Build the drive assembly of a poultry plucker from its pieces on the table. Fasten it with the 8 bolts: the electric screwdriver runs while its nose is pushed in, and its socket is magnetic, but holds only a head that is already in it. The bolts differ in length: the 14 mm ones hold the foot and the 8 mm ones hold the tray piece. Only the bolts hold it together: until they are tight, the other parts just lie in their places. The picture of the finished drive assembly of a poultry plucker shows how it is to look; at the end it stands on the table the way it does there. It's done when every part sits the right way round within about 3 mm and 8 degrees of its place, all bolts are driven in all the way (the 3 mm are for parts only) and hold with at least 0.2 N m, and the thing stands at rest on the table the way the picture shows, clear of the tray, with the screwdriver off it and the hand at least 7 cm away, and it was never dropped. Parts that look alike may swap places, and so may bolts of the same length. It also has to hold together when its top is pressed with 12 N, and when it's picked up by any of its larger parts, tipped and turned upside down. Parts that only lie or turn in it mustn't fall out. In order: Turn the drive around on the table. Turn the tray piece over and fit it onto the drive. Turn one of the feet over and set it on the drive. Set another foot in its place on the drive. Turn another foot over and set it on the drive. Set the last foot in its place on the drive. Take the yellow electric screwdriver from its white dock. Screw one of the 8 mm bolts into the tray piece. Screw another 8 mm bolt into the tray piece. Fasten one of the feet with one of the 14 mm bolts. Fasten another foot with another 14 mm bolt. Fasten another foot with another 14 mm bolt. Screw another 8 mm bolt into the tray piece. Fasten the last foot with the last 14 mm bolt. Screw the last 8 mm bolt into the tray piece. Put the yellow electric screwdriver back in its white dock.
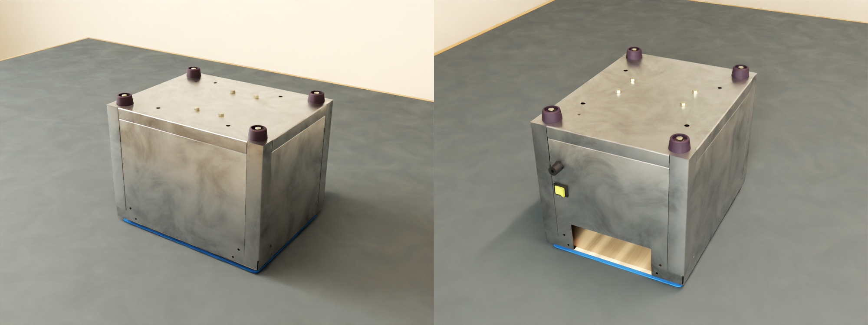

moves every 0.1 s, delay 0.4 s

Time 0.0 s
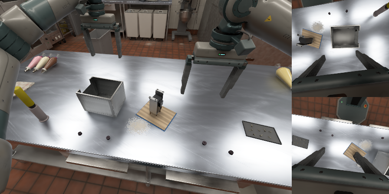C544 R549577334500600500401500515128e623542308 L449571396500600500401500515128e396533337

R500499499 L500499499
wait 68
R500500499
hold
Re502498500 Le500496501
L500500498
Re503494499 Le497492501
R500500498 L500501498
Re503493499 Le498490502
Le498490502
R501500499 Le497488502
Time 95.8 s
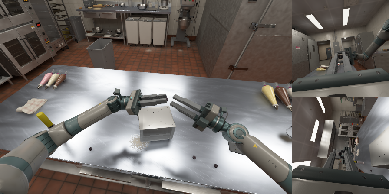C544 R528600350418488555486599502034e636624248 L521598349595471485485500401018e390624306

R488498501
R490498501
hold
R496499500
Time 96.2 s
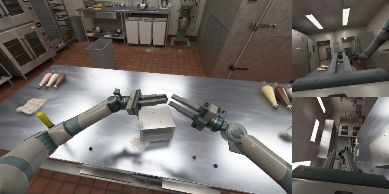C544 R525600350418488555486599502034e636622251 L521598349595471485485500401018e390624306

hold
hold
hold
hold
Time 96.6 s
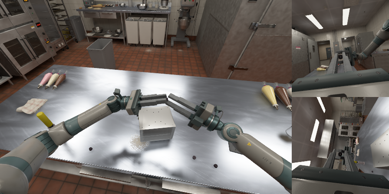C544 R523599351418487555486599502034e636621253 L521598349595471485485500401018e390624306

hold
R499498499500500500475
hold
hold
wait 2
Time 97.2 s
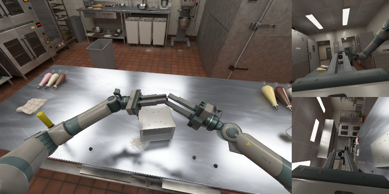C544 R522600351418488555486599502034e637620254 L521598349595471485485500401018e390624306

hold
hold
L500499499
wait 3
L500499499500499500514
hold
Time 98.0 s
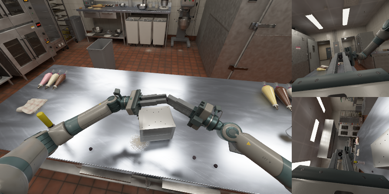C544 R522599351418488555486599502017e637620254 L521598349595471485485500401018e390624306

hold
hold
hold
hold
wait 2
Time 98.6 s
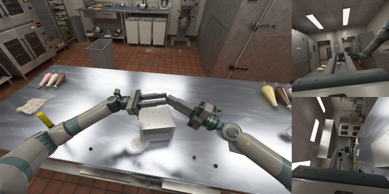C544 R522599351418488555486599502017e637620254 L521598349595471486485500401032e390624306

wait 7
R500499499 L499499499
R503500498 L496499499
R506500497 L492498500
R511502497500499498500 L484500500501500502500
R515504498501499496500 L475504499501500505505
R516508501502498492500 L465514497502500511500
R513511504502497488500 L456525494503501517500
R507514508502495483500 L450537492504501523500
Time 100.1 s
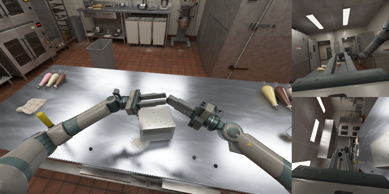C544 R524600351417488555487599501017e636621252 L519597349595471486485500401032e389623305

R502516511503495480500 L446547490504501528500
R500518514503494477500 L445552489505500531500
R499519514503494476500 L443553488505500533500e454441491
R500519515503494476500 L442554486505500533505
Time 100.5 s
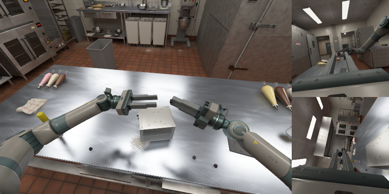C544 R528603352415496552498600503017e639618252 L506604348598487485485500401037e375614303

R500519514504494476500 L440554485505500533500
R500519514504494476500 L439555485505501533500
R500519514504494476500 L438555486505501534500
R501519515503494476500 L439554487505501534500
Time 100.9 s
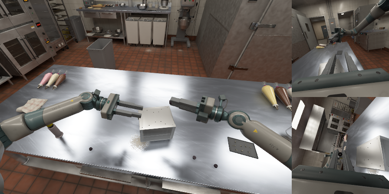C544 R528609357413517546523597508017e643608262 L488621345596522486485500401042e360596298

R502519516503494476500 L440553487505500534503
R502519516503494475500 L440552487506500534500
R503519516504494475500 L438551488506500534500
R503518514504494476500 L436549488506500534500
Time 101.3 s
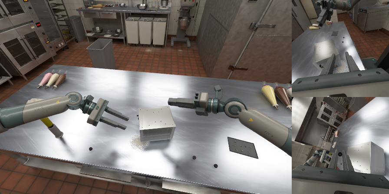C544 R528616362417537542546587515017e641601272 L469639340582556488485500401042e351583294

R503518514504494476500 L436548488505500533500
R503517514503494476500 L436547489505500534500e500498501
R503517515503494476500 L438546489505500533500
R504517515504494476500 L441542491505500532500
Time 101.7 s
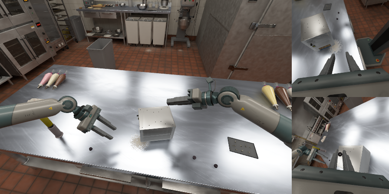C544 R528622367427557538567571522017e638596282 L449657336556583492485500401045e348577290

R504517516504494476500 L447537491505500528500
R504516516504494476500 L458528493504500523500
R504515517504494476500 L470520494503500516500
R504515516504494476500e473481531 L483511496502500510500
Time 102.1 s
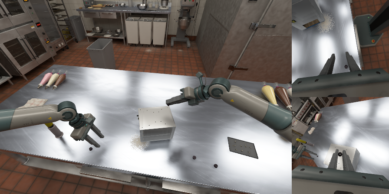C544 R529628372442573536581550530017e632591292 L429672332523597497485500401045e347577290

R504516516504494476500 L492505497
R504516515504495478500
R504517513503496481500
R503519509502497486500
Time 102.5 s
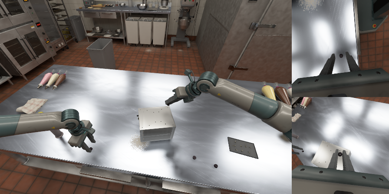C544 R530634378460584536589526538017e624586302 L417680331502600500486501401045e348580290

R503519506501498490500 L501499499
R502517502
R502513500501499497500
R502508499
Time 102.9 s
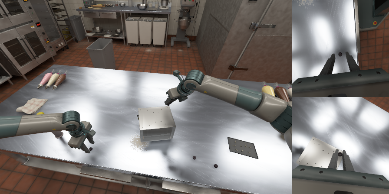C544 R531640382478590537590504543017e617582309 L417681330500600501486501401045e349580290

R501503499
hold
hold
hold
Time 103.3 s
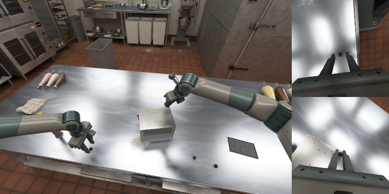C544 R531645383482591538590499544017e614584310 L417681330500600501485501401045e349580290

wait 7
R501500499
R500502499
R500504499
R499506499
R500506499
R500505499
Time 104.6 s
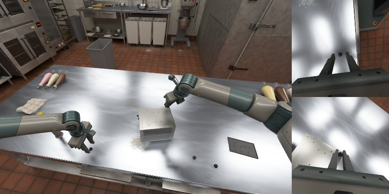C544 R531646383482591538590499544017e614584310 L417681330500600501486501401045e349580290

R501504498
hold
hold
R500500499
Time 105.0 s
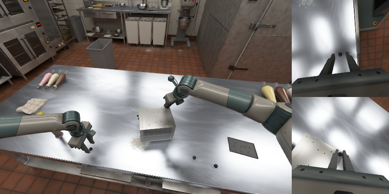C544 R531648384482591538590499544017e614585310 L417681330500600501486501401045e349580290

hold
hold
hold
hold
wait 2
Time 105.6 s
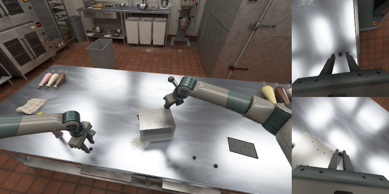C544 R531648384482591538590499544017e614586310 L417681331500600501485501401045e349580291

hold
hold
R500500499500500500514
R500500499500500500508
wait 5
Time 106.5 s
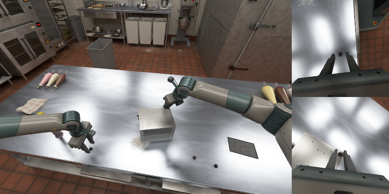C544 R531649383482591538590499544025e613586310 L417681330500600501486501401045e349580290

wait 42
L501499499499500498500
L501500499499500496503
L501501499498500492500
L501502498498501489493
L501502499498501484500
L501502500497500481495
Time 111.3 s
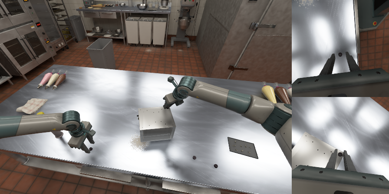C544 R531648383482591538590499544025e613586310 L417681330502600500486500401046e348580290

L501502500497500479500
L501502500497500480500
L501502501498500482500
L501502501499499486500
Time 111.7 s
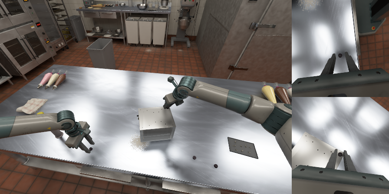C544 R531648383482591538590499544025e613586310 L417682330517598497484499401035e345577285

L501504501499499490500
L501505500500500494503
L501506499500500497500
L501506499500500499495
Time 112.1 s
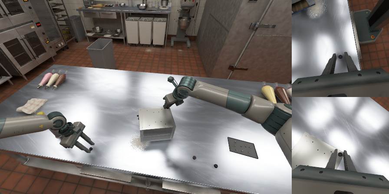C544 R531648384482591538590499544025e614586310 L417683330537593494484499401035e343576281

L501504499
L501502499
L501501499
hold
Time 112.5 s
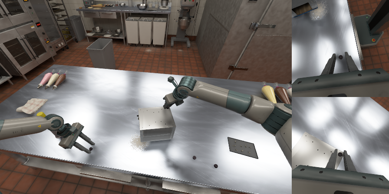C544 R531648384482591538590499544025e614586310 L417685331542591493485500401033e343577281

hold
hold
hold
hold
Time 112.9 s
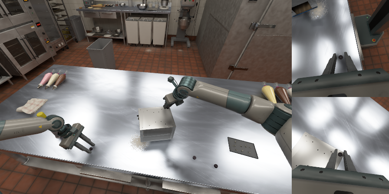C544 R531648383482591538590499544025e614586310 L417686331542591493485500401033e343577281

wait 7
L501499499500500500477
hold
hold
hold
hold
L501499499500500500493
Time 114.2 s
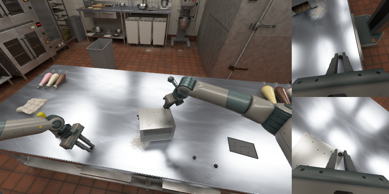C544 R531648384482591538590499544025e614586310 L417686331542591493485500401017e343577281

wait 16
R501497499 L500497499
R501494499 L501494499
R502489497500501501500 L502488500
R504483494499502501500 L504481501
R509479487498505500503 L509474504
R515478477496509500500 L517469509
R522483465493513500504 L527467516
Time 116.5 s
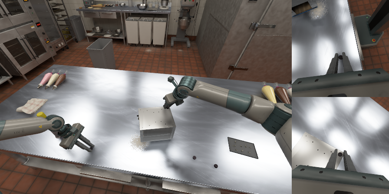C544 R531648383482591538590499544025e614585310 L417685331542590493485500401017e343577281

R529491453490517500500 L539467523e513504527
R534500445489520500504e524497483 L548469528
R536509441488522500500 L554470530
R536517440488523500504 L556470531
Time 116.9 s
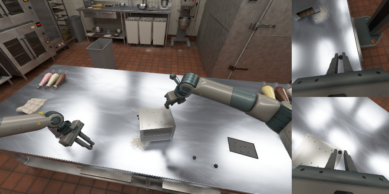C544 R534641379484592537592501538032e618582308 L421678333542590493485500401017e343575282

R534524441488522499500 L556471532
R532531443488521499503 L555471532
R530537444488520500500 L554471532501500500500
R529541446489519500500 L554471531
